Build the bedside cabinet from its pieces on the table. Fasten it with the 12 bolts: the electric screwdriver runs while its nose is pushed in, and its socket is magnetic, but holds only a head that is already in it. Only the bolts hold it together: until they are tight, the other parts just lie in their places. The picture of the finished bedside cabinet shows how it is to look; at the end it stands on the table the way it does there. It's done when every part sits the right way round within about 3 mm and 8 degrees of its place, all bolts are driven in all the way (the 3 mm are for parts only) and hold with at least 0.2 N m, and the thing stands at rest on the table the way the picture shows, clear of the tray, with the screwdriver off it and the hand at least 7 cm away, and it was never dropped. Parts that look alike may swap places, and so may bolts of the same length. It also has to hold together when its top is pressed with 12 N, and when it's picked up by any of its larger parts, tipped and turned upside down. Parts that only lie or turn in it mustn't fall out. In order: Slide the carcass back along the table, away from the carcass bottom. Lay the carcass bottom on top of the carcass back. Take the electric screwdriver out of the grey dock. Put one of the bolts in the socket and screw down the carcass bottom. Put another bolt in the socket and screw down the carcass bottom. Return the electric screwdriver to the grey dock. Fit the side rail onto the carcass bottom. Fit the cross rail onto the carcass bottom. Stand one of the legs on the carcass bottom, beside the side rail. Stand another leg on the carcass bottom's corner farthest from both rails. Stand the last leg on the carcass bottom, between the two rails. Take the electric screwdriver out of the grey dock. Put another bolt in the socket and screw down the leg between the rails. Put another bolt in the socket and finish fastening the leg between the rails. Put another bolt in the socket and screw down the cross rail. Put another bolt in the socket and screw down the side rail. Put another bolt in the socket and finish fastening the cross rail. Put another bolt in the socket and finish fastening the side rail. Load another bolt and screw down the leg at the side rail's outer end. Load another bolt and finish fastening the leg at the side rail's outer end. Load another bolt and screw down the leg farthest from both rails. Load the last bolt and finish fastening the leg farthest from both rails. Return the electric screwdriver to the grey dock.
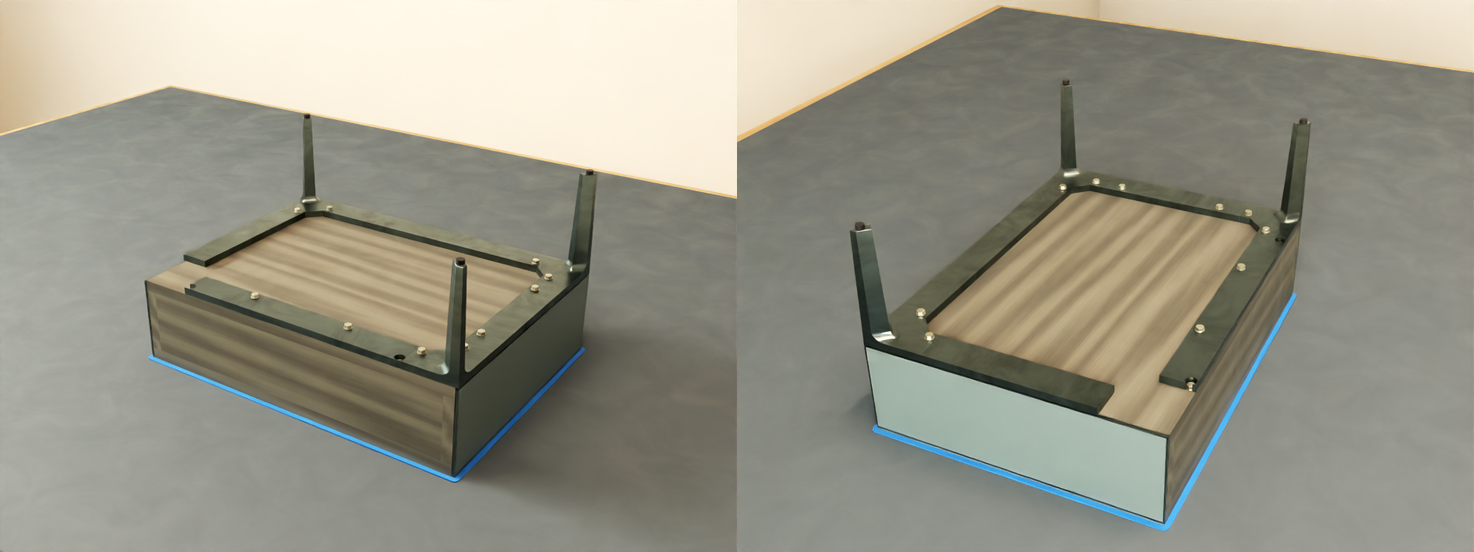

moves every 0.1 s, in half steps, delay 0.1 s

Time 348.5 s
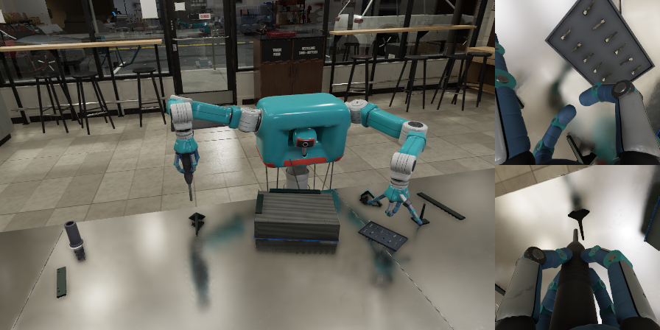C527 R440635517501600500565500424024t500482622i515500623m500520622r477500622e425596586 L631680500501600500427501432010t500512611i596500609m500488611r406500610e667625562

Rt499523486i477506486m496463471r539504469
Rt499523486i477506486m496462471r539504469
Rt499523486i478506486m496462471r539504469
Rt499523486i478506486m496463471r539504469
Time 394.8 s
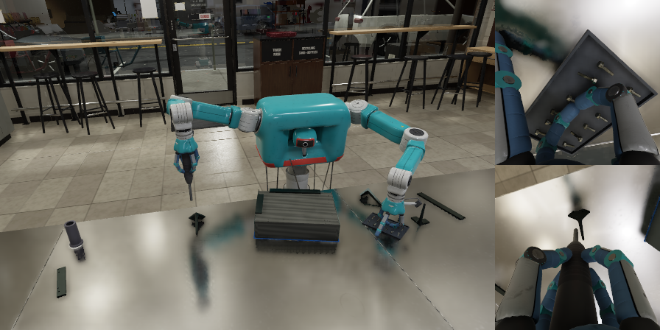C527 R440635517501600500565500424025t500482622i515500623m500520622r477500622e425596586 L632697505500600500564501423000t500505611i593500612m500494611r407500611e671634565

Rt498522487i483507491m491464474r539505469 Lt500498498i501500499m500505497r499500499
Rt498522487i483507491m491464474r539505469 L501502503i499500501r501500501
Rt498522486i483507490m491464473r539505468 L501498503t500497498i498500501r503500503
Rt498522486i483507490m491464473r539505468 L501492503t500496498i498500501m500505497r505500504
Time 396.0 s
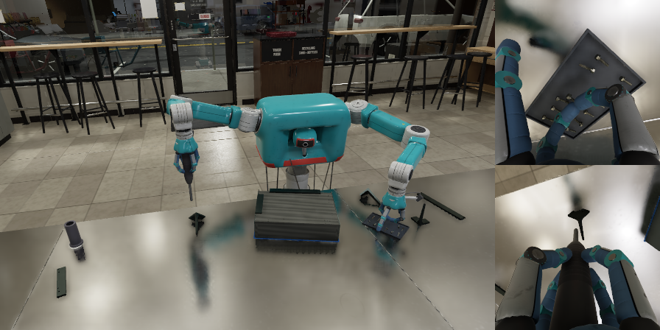C527 R440635517501600500565500424025t500482622i515500623m500520622r477500622e425596586 L633691505500600501564501424000t500505611i580500620m500494611r417500618e672631565

Rt498522487i483507491m491464474r539505469 Lr504500502
Rt498522487i483507491m491464474r539505469 L499496502i497500501r504500502
Rt498522487i483507491m491464474r539505469
Rt498522487i483507491m491464474r539505469 Li498500501
Rt498522487i483507491m491464474r539505469
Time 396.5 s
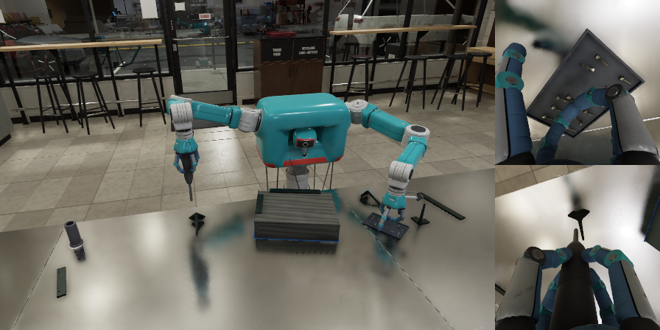C527 R440635517501600500565500424025t500482622i515500623m500520622r477500622e425596586 L632691505500600501564501424000t500505611i575500622m500494611r424500622e672630565

Rt498522487i483507491m491464474r539505469
Rt498522487i483507491m491464474r539505469
Rt498522487i483507491m491464474r539505469
Rt498522487i483507491m491464474r539505469
Rt498522487i483507491m491464474r539505469
Rt498522487i483507491m491464474r539505469
Rt498522487i483507491m491464474r539505469
Rt498522487i483507491m491464474r539505469
Rt498522487i483507491m491464474r539505469
Rt498522487i483507491m491464474r539505469
Rt498522487i483507491m491464474r539505469
Rt498522487i483507491m491464474r539505469
Rt498522487i483507491m491464474r539505469
Rt498522487i483507491m491464474r539505469
Rt498522487i483507491m491464474r539505469
Rt498522487i483507491m491464474r539505469
Rt498522487i483507491m491464474r539505469
Rt498522487i483507491m491464474r539505469
Rt498522487i483507491m491464474r539505469
Rt498522487i483507491m491464474r539505469
Rt498522486i483507491m491464473r539505469 L502490501
Rt498522486i483507491m491464473r539505469 L500482500497504501500
Rt498522487i483507491m491464474r539505469 L498482504495514504500
Rt498522487i483507491m491464474r539505469 L496486507495524506500
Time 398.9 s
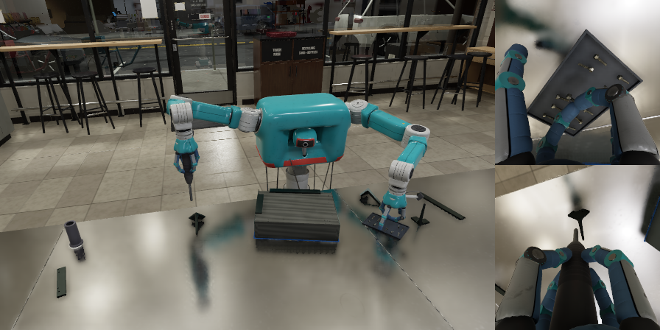C527 R440635517501600500565500424025t500482622i515500623m500520622r477500622e425596586 L632689505499600500562500422000t500505611i575500622m500494611r424500622e673630566

Rt498522487i483507491m491464474r539505469 L497490510495530506500
Rt498522487i483507491m491464474r539505469 L496490512495532506500
Rt498522486i483507491m491464473r539505469 L496490512492534507500
Rt498522486i483507491m491464473r539505469 L494488511491534509500
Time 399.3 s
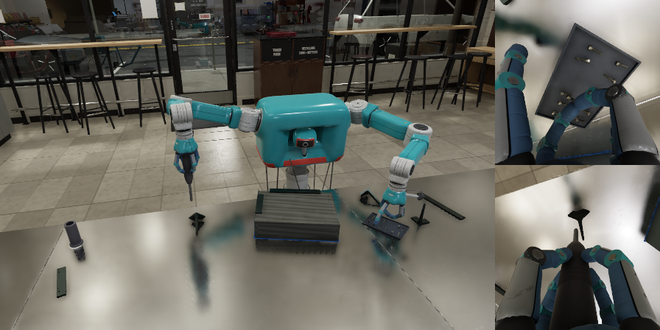C527 R440635517501600500565500424025t500482622i515500623m500520622r477500622e425596586 L631687507494600496543499410000t500505611i575500622m500494611r424500622e677630568

Rt498522487i483507491m491464474r539505469 L494488511494534508500
Rt498522487i483507491m491464474r539505469 L493488510494534508500
Rt498522487i483507491m491464474r539505469 L493488510494532508500
Rt498522486i483507491m491464473r539505469 L494488511492534507500
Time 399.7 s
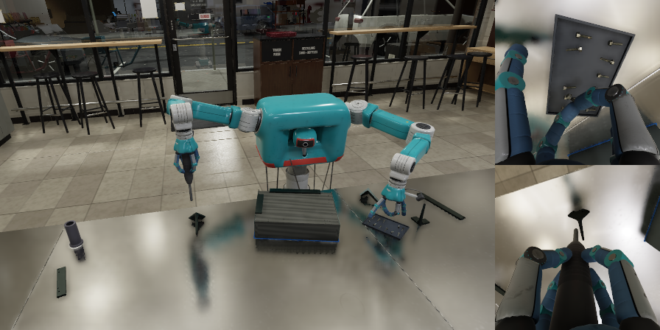C527 R440635517501600500565500424025t500482622i515500623m500520622r477500622e425596586 L630686508487599493521496402000t500505611i575500622m500494611r424500622e680630570

Rt498522486i483507491m491464473r539505469 L495488509492534507500
Rt498522487i483507491m491464474r539505469 L495488509494534508500
Rt498522487i483507491m491464474r539505469 L495488509494534508500
Rt498522487i483507491m491464474r539506469 L497490510494532508500
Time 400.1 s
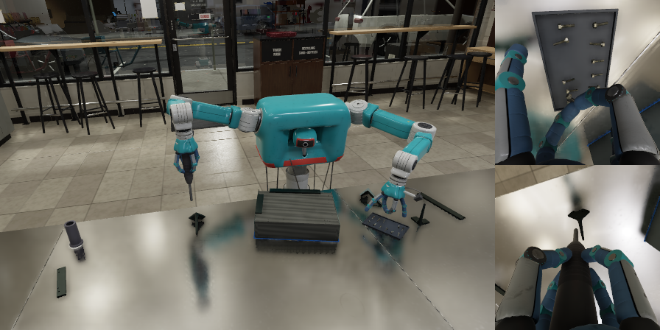C527 R440635517501600500565500424025t500482622i515500623m500520622r477500622e425596586 L628684510479597492493491401000t500505611i575500622m500494611r424500622e683630573

Rt498522486i483507491m491464473r539506469 L496490512494532508500
Rt498522486i483507491m491464473r539506469 L494488511492534507500
Rt498522487i483507491m491464474r539506469 L493488510492534507500
Rt498522487i483507491m491464474r539506469 L494488508491534509500t500496497
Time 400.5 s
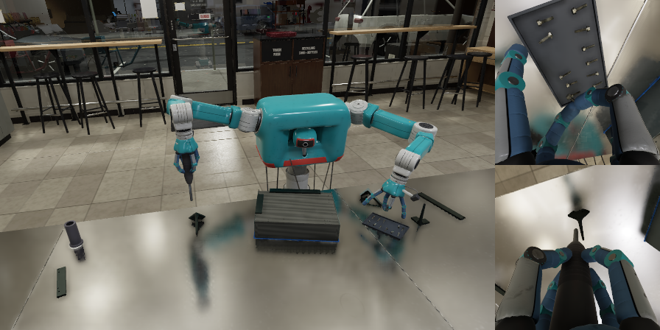C527 R440635517501600500565500424025t500482622i515500623m500520622r477500622e425596586 L627682512472596493468484406000t500505611i575500622m500494611r424500622e685631575

Rt498522487i483507491m491464474r539506469 L494488508489532508500
Rt498522486i483507491m491464473r539506469 L495488509487530507500
Rt498522486i483507491m491464473r539506469 L495488509486530506500
Rt498522487i483507491m491464474r539506469 L495490509484530505500
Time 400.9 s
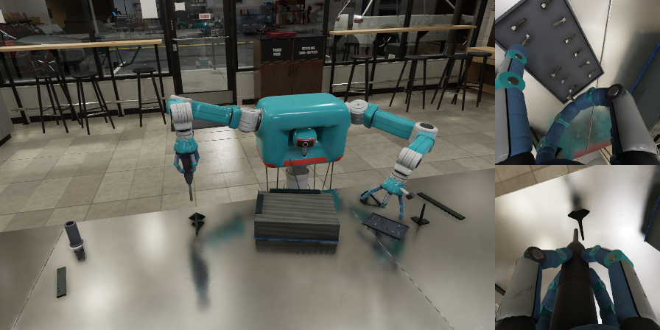C527 R440635517501600500565500424025t500482622i515500623m500520622r477500622e425596586 L626680514465593493448474419000t500505611i575500622m500494611r424500622e687632577

Rt498522487i483507491m491464474r539506469 L493490510481530506500
Rt498522487i483507491m491464474r539506469 L493488510481530506500
Rt498522486i483507491m491464473r539506469 L496488512481530506500
Rt498522486i483507491m491464473r539506469 L496490512483530507500
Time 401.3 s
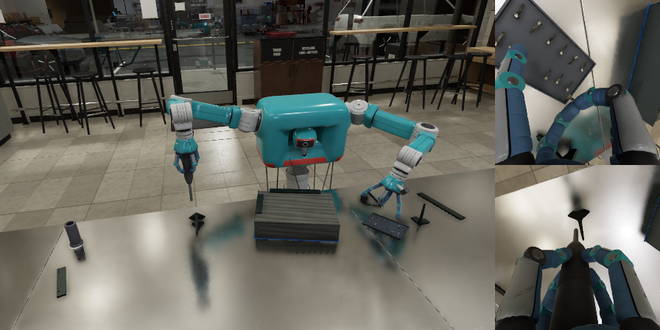C527 R440635517501600500565500424025t500482622i515500623m500520622r477500622e425596586 L624679515459590489432462437000t500505611i575500622m500494611r424500622e690634580

Rt498522487i483507491m491464474r539506469 L496490512483530507500
Rt498522487i483507491m491464474r539506469 L495488509481530506500
Rt498522487i483507491m491464474r539506469 L495488509482528504500
Rt498522486i483507491m491464473r539506469 L494488511482528504500
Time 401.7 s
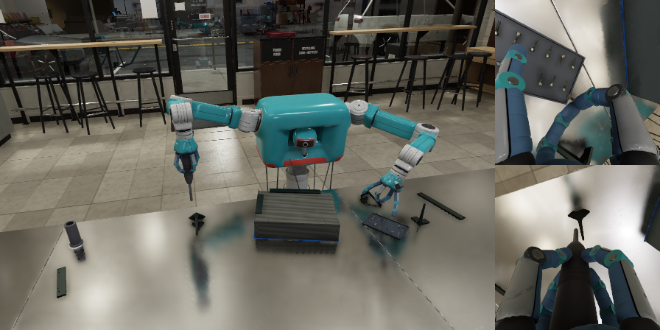C527 R440635517501600500565500424025t500482622i515500623m500520622r477500622e425596586 L623677517452587487422451460000t500505611i575500622m500494611r424500622e692635583

Rt498522486i483507491m491464473r538506469 L494490511481530506500
Rt498522487i483507491m491464474r538506469 L493488510483530507500
Rt498522487i483507491m491464474r539506469 L493488510483530507500
R501494503t498522486i483507491m491464473r538506469 L493490510481530506500
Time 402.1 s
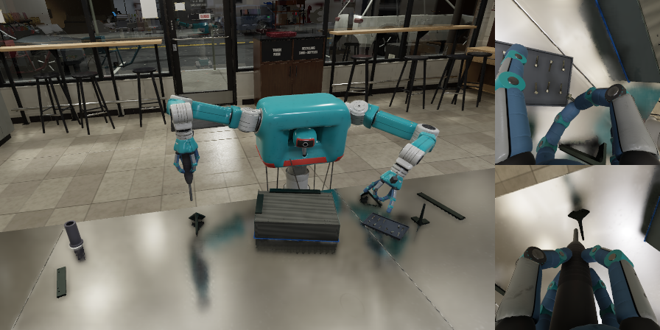C527 R440635517501600500565500424025t500482622i515500623m500520622r477500622e425596586 L622675519446583487418444485000t500505611i575500622m500494611r424500622e693637585

R512494502501498498500t498522486i483507491m491464473r538506469 L495488509481530506500
R527492500500496496500t498522487i483507491m491464474r538506469 L495488509481528506500
R552490500501492494500t498522487i483507491m491464474r538506469 L494488508479528505500
R574488500500488491500t498522487i483507491m491464474r538506469 L493490510479528505500
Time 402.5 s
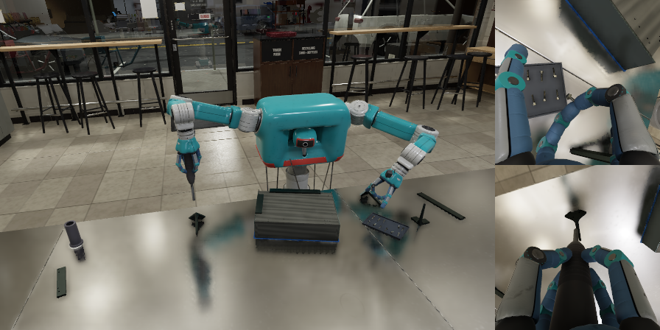C527 R444635517503600501567499425025t500482622i515500623m500520622r477500622e425596584 L621674521439579488420441512000t500505611i575500622m500494611r424500622e694639587

R591488498501484489500t498522486i483507491m491464473r538506469 L495490509478526504500
R599486495502484488500t498522486i483507491m491464473r538506469 L497488510475524505500
R601484496502484488500t498522487i483507491m491464474r538506469 L497486510475522505500
R602486499502484488500t498522487i483507491m491464474r538506469 L496488512475522505500
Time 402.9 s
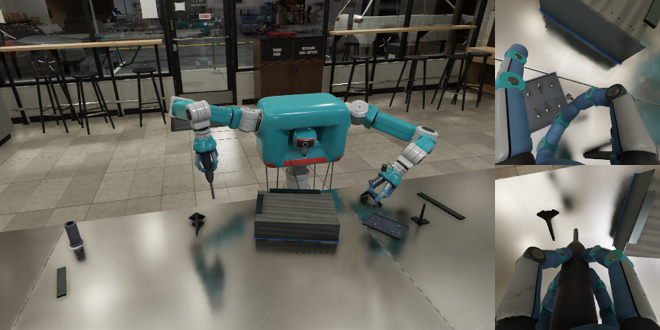C527 R462634516510599503574495433025t500482622i515500623m500520622r477500622e428595579 L619672522435575487426442535000t500505611i575500622m500494611r424500622e694641588

R602488499503484486500t498522486i483507491m491464473r538506469e526494455 L494488511473522504500
R602490499503482486500t498522486i483507491m491464473r538506469 L495488509472522506500
R602488499502482488500t498522486i483507491m491464473r538506469 L495490509472522506500
R600488498502484488500t498522486i483507491m491464473r538506469 L495490509473522504500
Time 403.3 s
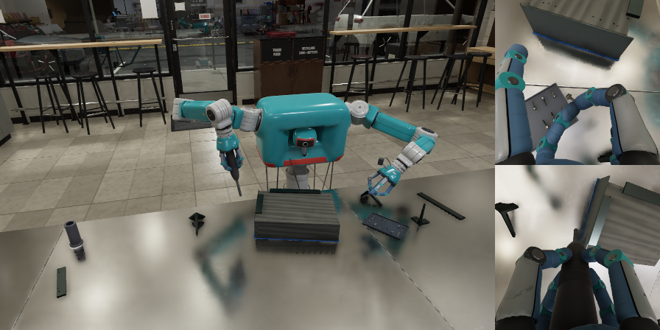C527 R485632516519598507581488443025t500482622i515500623m500520622r477500622e433595569 L618670524430569483436449558000t500505611i575500622m500494611r424500622e696643592

R598486499500484487500t498522486i483507491m491464473r538506469 L494488511473522504500
R596484502503484486500t498522486i483507491m491464473r538506469e541494456 L493488510473522504500
R596484502503484486500t498522486i483507491m491464473r538506469 L493490510473522504500
R596484498502484488500t498522487i483507491m491464473r538506469 L494490508472522506500
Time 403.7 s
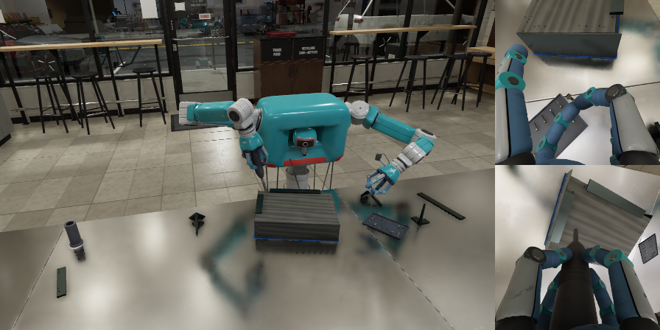C527 R510630516528595513587481454024t500482622i515500623m500520622r477500622e445594555 L617668525424563482451464579000t500505611i575500622m500494611r424500622e696647595

R598486494502484488500t498522487i483507491m491464473r538506469 L493490510472522506500
R601486496500484487500t498522487i483507491m491464473r538506469e562500454 L493488510473522504500
R602488499501484485500t498522487i483507491m491463473r538506469 L494488511473522504500e500510504
R601492496503484486500t498522487i483507491m491463473r538506469 L494490511473522504500
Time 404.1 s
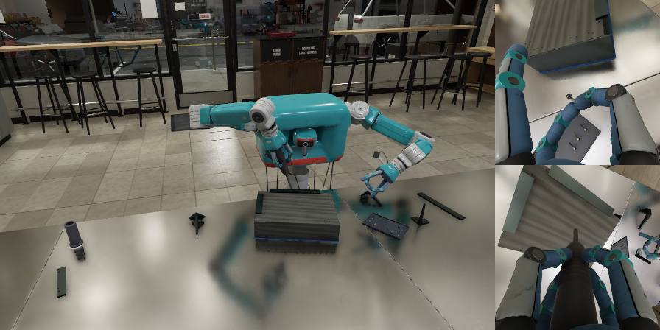C527 R532628515535592518590473465024t500482622i515500623m500520622r477500622e458595545 L615666527419556483466480592000t500505611i575500622m500494611r424500622e696650596

R605492494502484488500t498522486i483507491m491464473r538506469 L495490509475520505500
R605490494502482488500t498522487i483507491m491464474r538506469e582504464 L496490507478518504500
R604488495500482487500t498522486i483507491m491464473r538506469 L497490505483514502500
R600488498500484487500t498522486i483507491m491464473r538506469 L497492505488510501500
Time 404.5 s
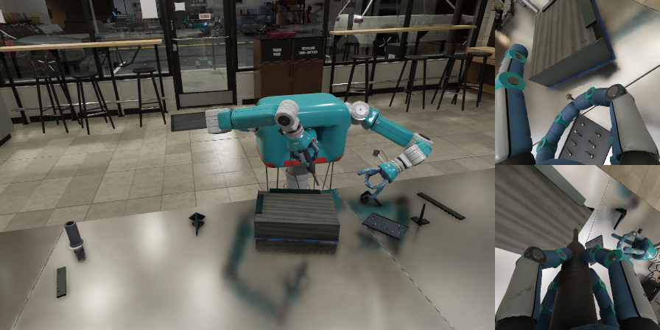C527 R556627514541588525590465476024t500482622i515500623m500520622r477500622e477597537 L614665528415551485481497598000t500505611i575500622m500494611r424500622e695652597

R598488497502484488500t498522486i483507491m491464473r538506469 L498496504495504502500
R598484499503484486500t498522486i483507491m491464473r538506469 L499496502
R592484501502486488500t498522487i483507491m491464473r538506469e588502496
R581486500501488489500t498522487i483507491m491464473r538506469
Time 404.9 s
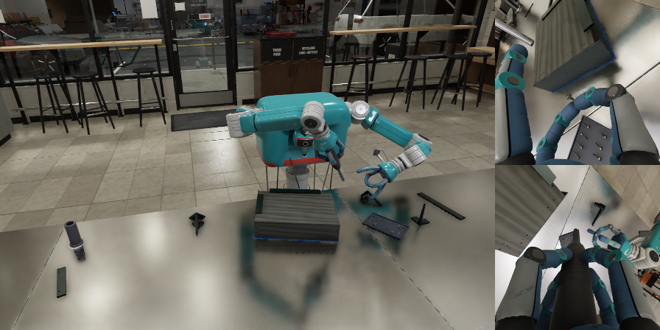C527 R578625513546583533589456486024t500482622i515500623m500520622r477500622e497599534 L614664529415550486483500599000t500505611i575500622m500494611r424500622e695653597

R560490497500490491500t498522487i483507491m491464473r538506469
R538494500499494493500t498522486i483507491m491464473r538506469
R518494500t498522487i483507491m491464473r538506469
Rt498522487i483507491m491464473r538506469
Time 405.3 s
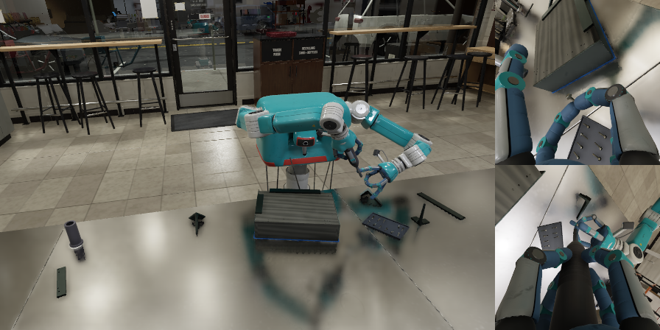C527 R590624513548580536587451492024t500482622i515500623m500520622r477500622e508599535 L614664529415550486483500599000t500505611i575500622m500494611r424500622e695653597

R499496502t498522487i483507491m491464473r538506469
R499496502500498500500t498522487i483507491m491464473r538506469
Rt498522487i483507491m491464473r538506469
Rt498522487i483507491m491464473r538506469
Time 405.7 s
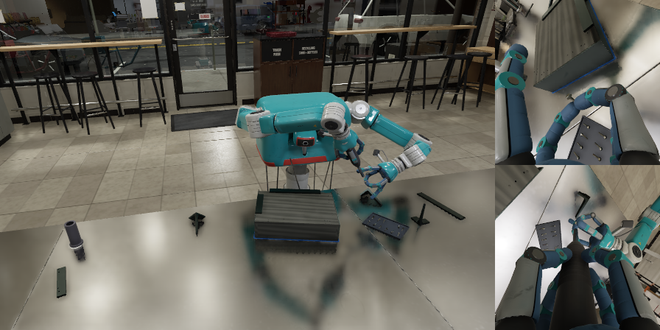C527 R590624512548580536587451492024t500482622i515500623m500520622r477500622e508599535 L614664529415550486483500599000t500505611i575500622m500494611r424500622e695653597

Rt498522487i483507491m491464473r538506469
Rt498522487i483507491m491464473r538506469
Rt498522487i483507491m491464473r538506469
Rt498522487i483507491m491464473r538506469
Rt498522487i483507491m491464473r538506469
Rt498522487i483507491m491464473r538506469
Rt498522487i483507491m491464473r538506469
Rt498522487i483507491m491464473r538506469
Rt498522487i483507491m491464473r538506469
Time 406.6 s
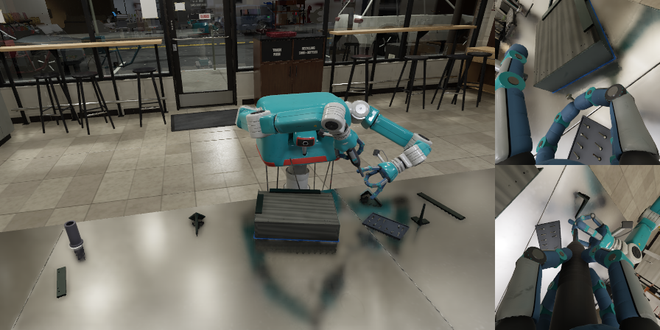C527 R590624512548580536587451492024t500482622i515500623m500520622r477500622e508599535 L614664529415550485483500599000t500505611i575500622m500494611r424500622e695653597

R499496502t498522487i483507491m491464473r538506469
Rt498522487i483507491m491464473r538506469
Rt498522487i483507491m491464473r538506469
Rt498522487i483507491m491464473r538506469
Rt498522487i483507491m491464473r538506469
Rt498522487i483507491m491464473r538506469
Rt498522487i483507491m491464473r538506469
Rt498522487i483507491m491464473r538506469
Rt498522487i483507491m491464473r538506469
Rt498522487i483507491m491464473r538506469
Rt498522487i483507491m491464473r538506469
Rt498522487i483507491m491464473r538506469
Rt498522487i483507491m491464473r538506469
Rt498522487i483507491m491464473r538506469 Lm500508494
Rt498522487i483507491m491464473r538506469
Rt498522487i483507491m491464473r538506469
Rt498522487i483507491m491464473r538506469
Rt498522487i483507491m491464473r538506469
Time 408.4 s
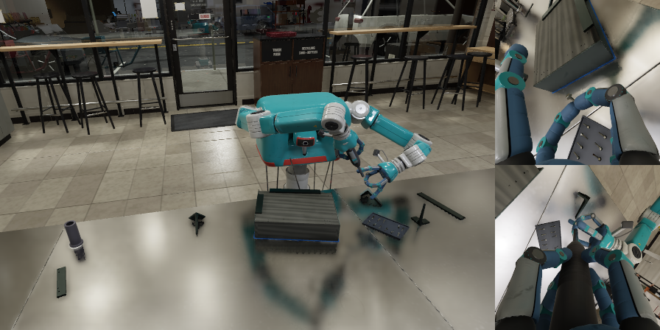C527 R590624512548580536587451492024t500482622i515500623m500520622r477500622e508599535 L614664529415550485483500599000t500505611i575500622m500494611r424500622e695653597

Rt498522487i483507491m491464473r538506469
Rt498522487i483507491m491464473r538506469
Rt498522487i483507491m491464473r538506469
Rt498522487i483507491m491464473r538506469
Rt498522487i483507491m491464473r538506469
Rt498522487i483507491m491464473r538506469
Rt498522487i483507491m491464473r538506469
Rt498522487i483507491m491464473r538506469
Rt498522487i483507491m491464473r538506469
Rt498522487i483507491m491464473r538506469
Rt498522487i483507491m491464473r538506469
Rt498522487i483507491m491464473r538506469
Rt498522486i483507491m491464472r538506469
Rt498522486i483507491m491464472r538506469
Rt498522486i483507491m491464473r538506469
Rt498522486i483507491m491464473r538506469
Rt498522486i483507491m491464473r538506469
Rt498522486i483507491m491464473r538506469
Rt498522486i483507491m491464473r538506469
Rt498522486i483507491m491464473r538506469
Rt498522486i483507491m491464473r538506469
Rt498522486i483507491m491464473r538506469
Rt498522486i483507491m491464473r538506469
Rt498522486i483507491m491464473r538506469
Rt498522486i483507491m491464473r538506469
Rt498522486i483507491m491464473r538506469
Rt498522486i483507491m491464473r538506469
Rt498522486i483507491m491464473r538506469
Rt498522486i483507491m491464473r538506469
Rt498522486i483507491m491464473r538506469
Rt498522486i483507491m491464473r538506469
Rt498522486i483507491m491464473r538506469
Rt498522486i483507491m491464473r538506469
Rt498522486i483507491m491464473r538506469
Rt498522486i483507491m491464473r538506469
Rt498522486i483507491m491464473r538506469
Rt498522486i483507491m491464473r538506469
Rt498522486i483507491m491464473r538506469
Rt498522486i483507491m491464473r538506469
Rt498522486i483507491m491464473r538506469
Rt498522486i483507491m491464473r538506469
Rt498522487i483507491m491464473r538506469
Rt498522487i483507491m491464473r538506469
Rt498522486i483507491m491464473r538506469
Rt498522486i483507491m491464473r538506469
Rt498522486i483507491m491464473r538506469
Rt498522486i483507491m491464473r538506469
Rt498522487i483507491m491464473r538506469
Rt498522487i483507491m491464473r538506469
Rt498522486i483507491m491464473r538506469
Rt498522486i483507491m491464473r538506469
Rt498522486i483507491m491464473r538506469
Rt498522486i483507491m491464473r538506469
Rt498522487i483507491m491464473r538506469
Rt498522487i483507491m491464473r538506469
Rt498522486i483507491m491464473r538506469
Rt498522486i483507491m491464473r538506469
Rt498522486i483507491m491464473r538506469
Rt498522487i483507491m491464473r538506469
Rt498522487i483507491m491464473r538506469
Rt498522486i483507491m491464473r538506469
Rt498522486i483507491m491464473r538506469
Rt498522486i483507491m491464473r538506469
Rt498522487i483507491m491464473r538506469
Rt498522487i483507491m491464473r538506469
Rt498522486i483507491m491464473r538506469
Rt498522486i483507491m491464473r538506469
Rt498522486i483507491m491464473r538506469
Rt498522487i483507491m491464473r538506469
Rt498522487i483507491m491464473r538506469
Rt498522486i483507491m491464473r538506469
Rt498522486i483507491m491464473r538506469
Rt498522486i483507491m491464473r538506469
Rt498522487i483507491m491464473r538506469
Rt498522487i483507491m491464473r538506469
Rt498522486i483507491m491464473r538506469
Rt498522486i483507491m491464473r538506469
Rt498522486i483507491m491464473r538506469
Rt498522487i483507491m491464473r538506469
Rt498522487i483507491m491464473r538506469
Rt498522487i483507491m491464473r538506469
Rt498522486i483507491m491464473r538506469
Rt498522486i483507491m491464473r538506469
Rt498522486i483507491m491464473r538506469
Rt498522487i483507491m491464473r538506469
Rt498522487i483507491m491464473r538506469
Rt498522487i483507491m491464473r538506469
Rt498522486i483507491m491464473r538506469
Rt498522486i483507491m491464473r538506469
Rt498522486i483507491m491464473r538506469
Rt498522487i483507491m491464473r538506469
Rt498522487i483507491m491464473r538506469
Rt498522487i483507491m491464473r538506469
Rt498522486i483507491m491464473r538506469
Rt498522486i483507491m491464473r538506469
Rt498522486i483507491m491464473r538506469
Rt498522487i483507491m491464473r538506469
Rt498522487i483507491m491464473r538506469
Rt498522487i483507491m491464473r538506469
Rt498522486i483507491m491464473r538506469
Rt498522486i483507491m491464473r538506469
Rt498522487i483507491m491464473r538506469
Rt498522487i483507491m491464473r538506469
Rt498522487i483507491m491464473r538506469
Rt498522486i483507491m491464473r538506469
Rt498522486i483507491m491464473r538506469
Rt498522487i483507491m491464473r538506469
Rt498522487i483507491m491464473r538506469
Rt498522487i483507491m491464473r538506469
Rt498522486i483507491m491464473r538506469
Rt498522486i483507491m491464473r538506469
Rt498522487i483507491m491464473r538506469
Rt498522487i483507491m491464473r538506469
Rt498522487i483507491m491464473r538506469
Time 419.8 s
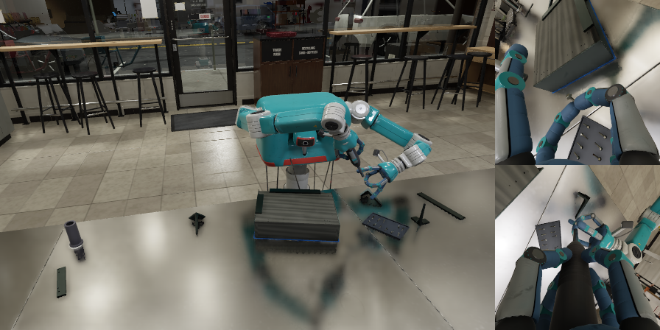C527 R590624512548580536587451492024t500482622i515500623m500520622r477500622e508599535 L614664529415550485483500599000t500505611i575500622m500494611r424500622e695653597

Rt498522486i483507491m491464473r538506469
Rt498522486i483507491m491464473r538506469
R498496504498500499500t498522487i483507491m491464473r538506469
R498496504497496496500t498522487i483507491m491464473r538506469
R498498504494490495500t498522487i483507491m491464473r538506469
R500498504490484493500t498522486i483507491m491464473r538506469
R499498506488480489500t498522486i483507491m491464473r538506469
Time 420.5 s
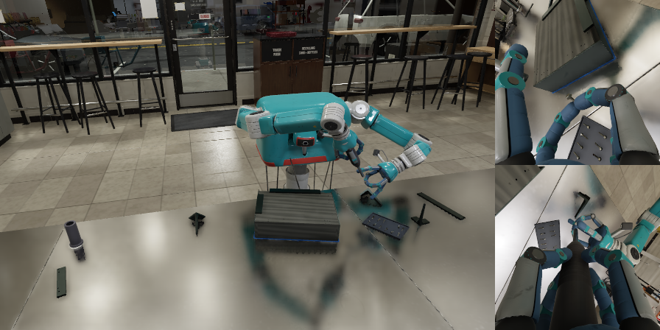C527 R590624513548580536586449497024t500482622i515500623m500520622r477500622e508600535 L614664529415550485483500599000t500505611i575500622m500494611r424500622e695653597

R498500508486476488500t498522487i483507491m491464473r538506469
R498500508484474487500t498522487i483507491m491464473r538506469
R499500506484474487500t498522486i483507491m491464473r538506469
R497500505484476487500t498522486i483507491m491464473r538506469
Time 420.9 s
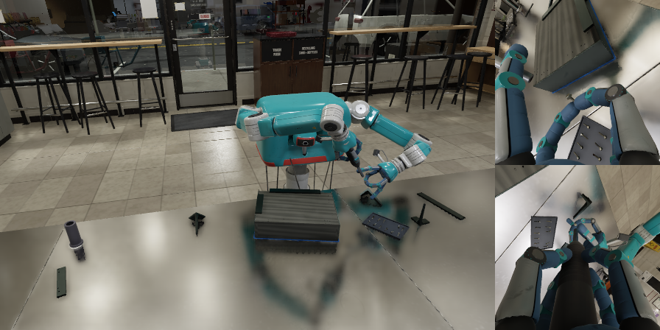C527 R590625514549579537579442520024t500482622i515500623m500520622r477500622e506603534 L614664529415550485483500599000t500505611i575500622m500494611r424500622e695653597

R497500505486478488500t498522486i483507491m491464473r538506469
R498498504489482492500t498522487i483507491m491464473r538506469
R500498504492488494500t498522487i483507491m491464473r538506469
R500496504496494495500t498522486i483507491m491464473r538506469
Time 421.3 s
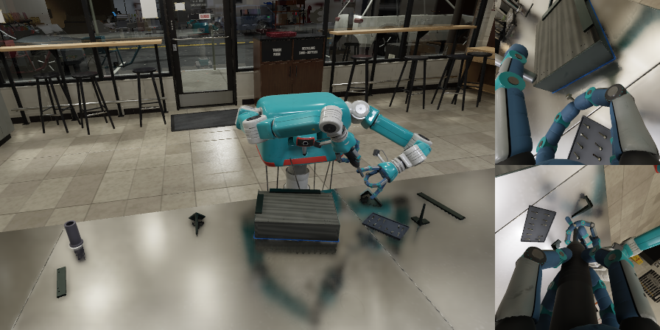C527 R590626514549579537571439536024t500482622i515500623m500520622r477500622e505604533 L614664529415550485483500599000t500505611i575500622m500494611r424500622e695653597

R499496502498498499500t498522486i483507491m491464473r538506469
Rt498522486i483507491m491464473r538506469
Rt498522486i483507491m491464473r538506469
Rt498522486i483507491m491464473r538506469
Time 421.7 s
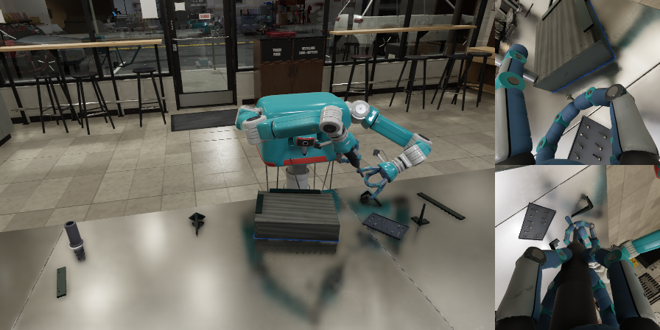C527 R590627514550579536569439539024t500482622i515500623m500520622r477500622e505604533 L614664529415550485483500599000t500505611i575500622m500494611r424500622e695653597

Rt498522486i483507491m491464473r538506469
Rt498522486i483507491m491464473r538506469
Rt498522486i483507491m491464473r538506469
Rt498522487i483507491m491464473r538506469
Rt498522487i483507491m491464473r538506469
Rt498522486i483507491m491464473r538506469
Rt498522486i483507491m491464473r538506469
Rt498522486i483507491m491464473r538506469
Rt498522486i483507491m491464473r538506469
Rt498522486i483507491m491464473r538506469
Rt498522487i483507491m491464473r538506469
Rt498522487i483507491m491464473r538506469
Rt498522486i483507491m491464473r538506469
Rt498522486i483507491m491464473r538506469
Rt498522486i483507491m491464473r538506469
Rt498522486i483507491m491464473r538506469
Rt498522487i483507491m491464473r538506469
Rt498522487i483507491m491464473r538506469
Rt498522486i483507491m491464473r538506469
Rt498522486i483507491m491464473r538506469
Rt498522486i483507491m491464473r538506469
Rt498522486i483507491m491464473r538506469
Rt498522487i483507491m491464473r538506469
Rt498522487i483507491m491464473r538506469
Rt498522486i483507491m491464473r538506469
Rt498522486i483507491m491464473r538506469
Rt498522486i483507491m491464473r538506469
Rt498522486i483507491m491464473r538506469
Rt498522487i483507491m491464473r538506469
Rt498522487i483507491m491464473r538506469
Rt498522486i483507491m491464473r538506469
Rt498522486i483507491m491464473r538506469
Rt498522486i483507491m491464473r538506469 Lt500497498
Rt498522486i483507491m491464473r538506469
Rt498522487i483507491m491464473r538506469
Rt498522487i483507491m491464473r538506469
Rt498522486i483507491m491464473r538506469
Rt498522486i483507491m491464473r538506469
Rt498522486i483507491m491464473r538506469
Rt498522486i483507491m491464473r538506469
Rt498522487i483507491m491464473r538506469
Rt498522487i483507491m491464473r538506469
Rt498522486i483507491m491464473r538506469
Rt498522486i483507491m491464473r538506469
Rt498522486i483507491m491464473r538506469
Rt498522487i483507491m491464473r538506470
Rt498522487i483507491m491464473r538506470
Rt498522487i483507491m491464473r538506470
Rt498522486i483507491m491464473r538506469
Rt498522486i483507491m491464473r538506469
Rt498522486i483507491m491464473r538506469
Rt498522487i483507491m491464473r538506470
Rt498522487i483507491m491464473r538506470
Rt498522487i483507491m491464473r538506470
Rt498522486i483507491m491464473r538507469
Rt498522486i483507491m491464473r538507469
Rt498522487i483507491m491464473r538507470
Rt498522487i483507491m491464473r538507470
Rt498522487i483507491m491464473r538507470
Rt498522487i483507491m491464473r538507470
Rt498522487i483507491m491464473r538507470
Rt498522487i483507491m491464473r538507470
Rt498522487i483507491m491464473r538507470
Rt498522487i483507491m491464473r538507470
Rt498522486i483507491m491464473r538507469
Rt498522486i483507491m491464473r538507469
Rt498522487i483507491m491464473r538507470
Rt498522487i483507491m491464473r538507470
Rt498522487i483507491m491464473r538507470
Rt498522487i483507491m491464473r538507470
Rt498522487i483507491m491464473r538507470
Rt498522486i483507491m491464473r538507469 Lm500508493
Rt498522486i483507491m491464473r538507469
Rt498522487i483507491m491464473r538507470
Rt498522487i483507491m491464473r538507470
Rt498522487i483507491m491464473r538507470
Rt498522487i483507491m491464473r538507470
Rt498522487i483507491m491464473r538507470
Rt498522486i483507491m491464473r538507469
Rt498522486i483507491m491464473r538507469
Rt498522487i483507491m491464473r538507470
Rt498522487i483507491m491464473r538507470
Rt498522487i483507491m491464473r538507470
Rt498522487i483507491m491464473r538507470
Rt498522486i483507491m491464473r538507469
Rt498522486i483507491m491464473r538507469
Rt498522487i483507491m491464473r538507470
Rt498522487i483507491m491464473r538507470
Rt498522487i483507491m491464473r538507470
Rt498522487i483507491m491464473r538507470
Rt498522487i483507491m491464473r538507470
Rt498522486i483507491m491464473r538507469
Rt498522486i483507491m491464473r538507469
Rt498522487i483507491m491464473r538507470
Rt498522487i483507491m491464473r538507470
Rt498522487i483507491m491464473r538507470
Rt498522487i483507491m491464473r538507470
Rt498522486i483507491m491464473r538507469
Rt498522486i483507491m491464473r538507469
Rt498522487i483507491m491464473r538507470
Rt498522487i483507491m491464473r538507470
Rt498522487i483507491m491464473r538507470
Rt498522487i483507491m491464473r538507470
Rt498522486i483507491m491464473r538507469
Rt498522486i483507491m491464473r538507469
Rt498522487i483507491m491464473r538507470
Rt498522487i483507491m491464473r538507470
Rt498522487i483507491m491464473r538507470
Rt498522487i483507491m491464473r538507470
Rt498522486i483507491m491464473r538507469
Rt498522486i483507491m491464473r538507469
Rt498522487i483507491m491464473r538507470
Rt498522487i483507491m491464473r538507470
Rt498522487i483507491m491464473r538507470
Rt498522487i483507491m491464473r538507470
Rt498522486i483507491m491464472r538507469
Rt498522486i483507491m491464472r538507469
Rt498522486i483506491m491464473r538507469
Rt498522486i483506491m491464473r538507469
Rt498522486i483506491m491464473r538507469
Rt498522486i483506491m491464473r538507469
Rt498522486i483506491m491464473r538507469
Rt498522486i483506491m491464473r538507469
Rt498522486i483506491m491464473r538507469
Rt498522486i483506491m491464473r538507469
Rt498522486i483506491m491464473r538507469
Rt498522486i483506491m491464473r538507469
Rt498522486i483506491m491464473r538507469
Rt498522486i483506491m491464473r538507469
Rt498522486i483506491m491464473r538507469
R499496502502502501500t498522487i483506491m491464473r538507470
R498498504504504502500t498522487i483506491m491464473r538507470
R500500504507510504500t498522486i483506491m491464473r538507469
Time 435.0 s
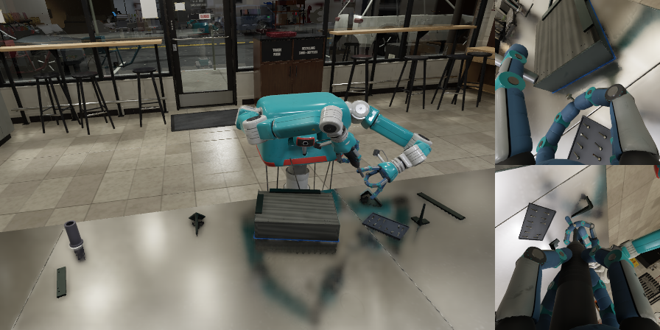C527 R590627514549579537570439538024t500482622i515500623m500520622r477500622e505604533 L614664529415550485483500599000t500505611i575500622m500494611r424500622e695653597

R503500504510518507500t498522486i483506491m491464473r538507469
R504500505513522509500t498522487i483506491m491464473r538507470e499492502
R505502507517526511500t498522487i483506491m491464473r538507470
R504502505517526511500t498522486i483506491m491464473r538507469
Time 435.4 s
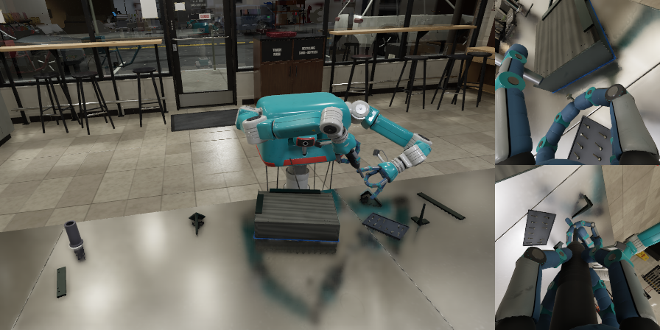C527 R590628515550579537577441522024t500482622i515500623m500520622r477500622e505604533 L614665529415550485483500599000t500505611i575500622m500494611r424500622e695654597

R505498503513522509500t498522486i483506491m491464472r538507469
R505498503511518508500t498522487i483506491m491464473r538507470
R503498504508512506500t498522486i483506491m491464473r538507469
R499498502504506502500t498522486i483506491m491464473r538507469
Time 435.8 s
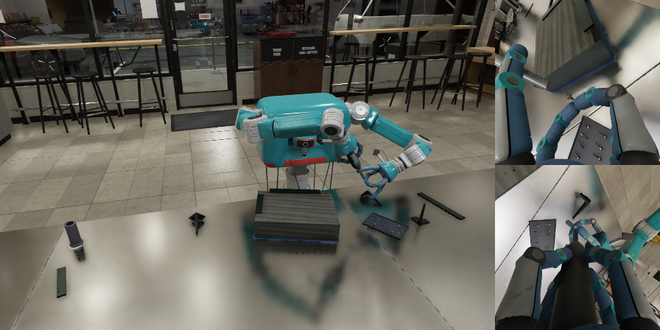C527 R591629515550578537583445505024t500482622i515500623m500520622r477500622e506604534 L614664529415550485483500599000t500505611i575500622m500494611r424500622e695654597

Rt498522487i483506491m491464473r538507470
R499494502500502500500t498522487i483506491m491464473r538507470
Rt498522486i483506491m491464472r538507469
Rt498522486i483506491m491464472r538507469
